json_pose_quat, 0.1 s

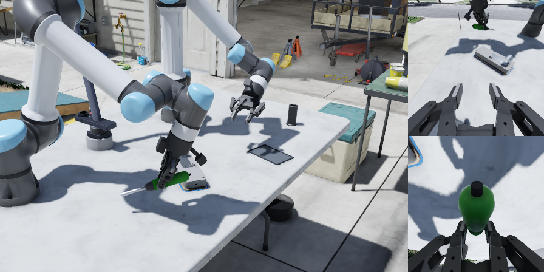R 491 -218 109, -30 -25 -92, 66 -75 -1, 31. L 472 270 151, 12 -87 -48, -99 -13 0, 50. Camera 1243 -1134 758, -51 76 -40, 83 56 2
{"right": {"position": [0.491, -0.218, 0.109], "rotation": [0.066, 0.918, 0.345, -0.186], "gripper": 0.031}, "left": {"position": [0.472, 0.270, 0.151], "rotation": [0.337, 0.647, -0.565, 0.385], "gripper": 0.050}}

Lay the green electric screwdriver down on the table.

{"right": {"position": [0.495, -0.229, 0.089], "rotation": [0.096, 0.902, 0.333, -0.255], "gripper": 0.022}, "left": {"rotation": [0.338, 0.647, -0.565, 0.385], "gripper": 0.051}}
